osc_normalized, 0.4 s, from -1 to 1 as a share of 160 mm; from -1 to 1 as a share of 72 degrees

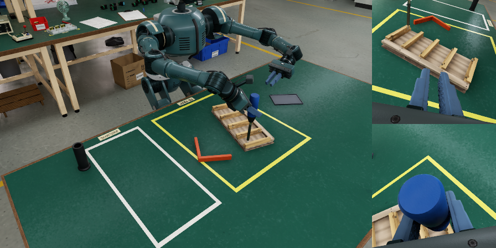R 703 -173 945, 39 67 -63, 87 -50 0, 35. L 557 108 908, 8 -90 -42, -100 -9 0, 14. Base. Camera 1223 -915 1535, -63 49 -60, 62 78 -1

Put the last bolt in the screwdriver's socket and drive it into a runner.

[0.001, -0.002, -0.041, 0.000, 0.000, 0.000, 0.97, 0.000, 0.000, 0.000, 0.000, 0.000, 0.000, 0.74, 0.000, 0.000, 0.000]
